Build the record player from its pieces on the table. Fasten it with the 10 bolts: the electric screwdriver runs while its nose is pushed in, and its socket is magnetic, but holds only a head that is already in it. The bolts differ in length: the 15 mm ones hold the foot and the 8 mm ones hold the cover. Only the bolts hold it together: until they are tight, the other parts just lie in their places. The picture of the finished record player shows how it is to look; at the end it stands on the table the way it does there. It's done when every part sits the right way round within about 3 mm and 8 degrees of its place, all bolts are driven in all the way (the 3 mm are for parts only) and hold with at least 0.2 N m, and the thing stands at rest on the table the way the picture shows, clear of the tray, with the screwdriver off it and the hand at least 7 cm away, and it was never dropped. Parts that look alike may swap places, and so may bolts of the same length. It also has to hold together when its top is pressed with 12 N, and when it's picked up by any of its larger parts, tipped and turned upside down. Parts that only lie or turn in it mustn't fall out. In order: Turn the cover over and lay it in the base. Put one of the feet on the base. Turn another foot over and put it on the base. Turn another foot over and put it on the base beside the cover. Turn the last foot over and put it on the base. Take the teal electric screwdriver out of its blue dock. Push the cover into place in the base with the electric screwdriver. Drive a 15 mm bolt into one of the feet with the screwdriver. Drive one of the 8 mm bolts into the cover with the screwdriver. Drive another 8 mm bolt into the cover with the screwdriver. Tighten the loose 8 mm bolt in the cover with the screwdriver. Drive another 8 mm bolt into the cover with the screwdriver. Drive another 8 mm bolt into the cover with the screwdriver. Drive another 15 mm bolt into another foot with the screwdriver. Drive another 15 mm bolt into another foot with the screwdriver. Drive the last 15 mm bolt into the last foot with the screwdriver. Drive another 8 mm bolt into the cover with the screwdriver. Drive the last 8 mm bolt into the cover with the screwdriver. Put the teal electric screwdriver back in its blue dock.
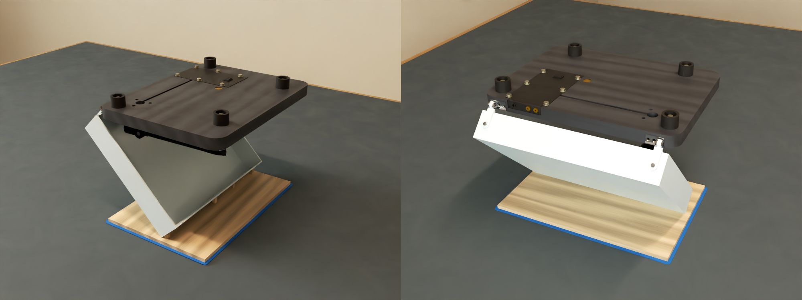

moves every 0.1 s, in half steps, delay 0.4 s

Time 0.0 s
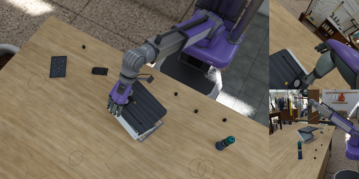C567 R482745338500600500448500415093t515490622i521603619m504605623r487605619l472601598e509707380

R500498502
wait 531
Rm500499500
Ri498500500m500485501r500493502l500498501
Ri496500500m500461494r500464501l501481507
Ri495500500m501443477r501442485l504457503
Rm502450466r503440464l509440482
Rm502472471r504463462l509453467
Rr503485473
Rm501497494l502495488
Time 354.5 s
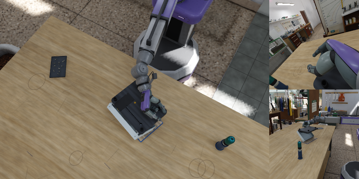C567 R527768331577541451449494414014t515525622i516571622m507536587r491531578l482532570e508751405

R606518469490492478500
R606518471490492478500
R604520469490494478500
R604520471492494477500
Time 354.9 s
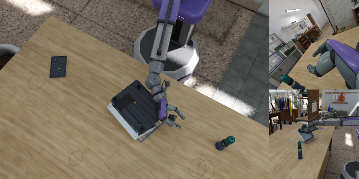C567 R548770323585525454454493411014t515525622i516571622m507536587r491531578l482532570e521760397

R600524472494494477500
R599524477494492477500
R592524480495492479500
R579522486495494481500
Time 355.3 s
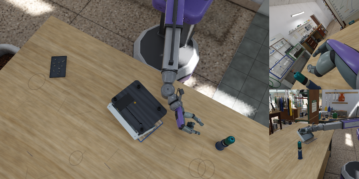C567 R570773316590509457458493410014t515525622i516571622m507536587r491531578l482532570e537770389

R562518490496496485500
R540510494498498490500
R524506496499498494500
R508502500
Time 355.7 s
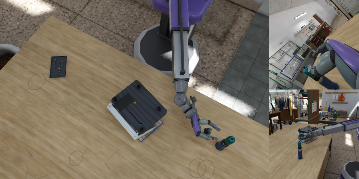C567 R590778311592493462462496408014t515525622i516571622m507536587r491531578l482532570e552780381

hold
hold
R499496502
hold
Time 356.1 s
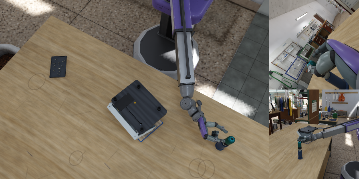C567 R597781310592487464463497407014t515525622i516571622m507536587r491531578l482532570e560786378

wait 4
Rt502501500i500501500
Rt522510500i501503499m499505507r500501502l500500501
Rt544529490i502511495m498518518r499510514l499502505
Rt548548474i505512491m497538526r497527524l493514516
Rt525559460i504515490m498547520r496545527l488529523
Rt507545466i504508494m500536511r497538517l485535519
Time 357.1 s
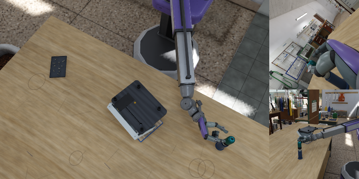C567 R597781310592487464463497407014t516525622i516571622m507536587r491531578l482532570e561786378

Rt496524481i503505496m501519503r499523507l491528509
Rt497509492i503501497m501508500r499514502l497516502
Rt497503498l498507500
Rt498501500m500502500l500503500
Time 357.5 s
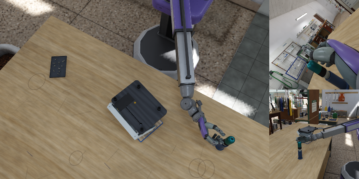C567 R597781310592487464463497407000t569571599i520584614m504572613r488558603l476546587e561786378

Rr500502500
hold
hold
hold
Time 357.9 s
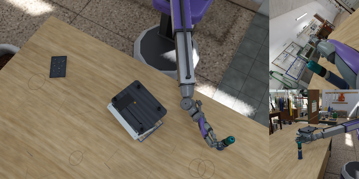C567 R597781310592487464463497407000t566595579i524588610m505592616r486585611l467575596e561786378

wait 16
R506496500
R514496498
R527496493
R540496488
R552496485
R558496483
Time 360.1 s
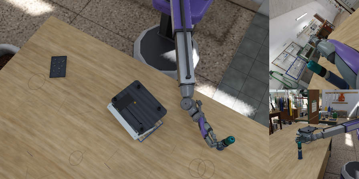C567 R598781310592487464463497407000t564596580i524588609m505593616r486587611l468576596e561786378

R556498484
R546496486
R536498489
R525496492
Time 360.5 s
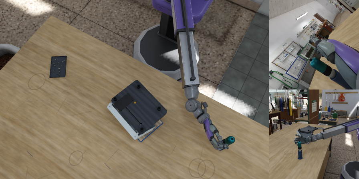C567 R605780307592487464463497407000t564596580i524588609m505593616r486587611l468576596e567786375

R515496496
R510496499
hold
hold
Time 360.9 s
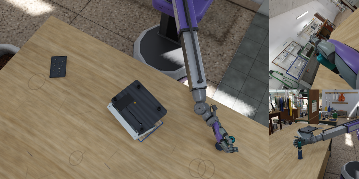C567 R615780303592487464463497407000t564596580i524588609m505593616r486587611l468576596e576786372

hold
hold
hold
Ri500499500
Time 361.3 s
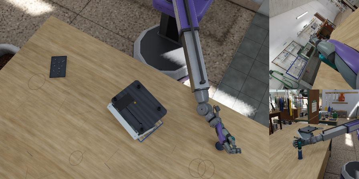C567 R617780303592487464463497407000t564596580i524588609m505593616r486587611l468576596e578786371

Rt499496505i499488499m500492500r500498500
Rt494486514i498462489m500471496r501485499l501493500
Rt483477519i496451475m500448476r503458486l504475495
Rt473475517i496460470m501449463r505447468l510461483
Rt478484509i497481478m501468465r505460464l511463474
Rt489491504r503480475l509478476
Rt496497500i500498495r500494486l507490481
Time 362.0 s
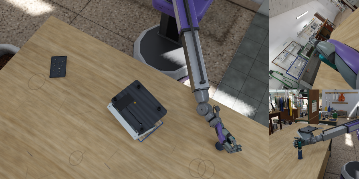C567 R617780303592487464463497407000t560587590i523562604m505573614r487577610l468572596e578786371

Rt498499500i500498494m500499495r500498492l505495485
Rt498500498i500499497m500499494r500498490l505495485
R499496504t498498499i500499497r500499491l505496485
R502494500504502501500i500499497m500499494r500499490l505496484
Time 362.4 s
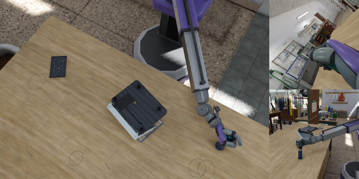C567 R617780302593487464464496407000t536566603i519533578m506530578r492528576l478533577e578786370

R503486495507500502500t496499500r501500490l506496483
R504476493509500504500t495500500i500500497r501500489l506498480
R504460491510502506500i500500496m500500494r501500488l506498479
R504444491508502506500t494500501r501500487l505498477
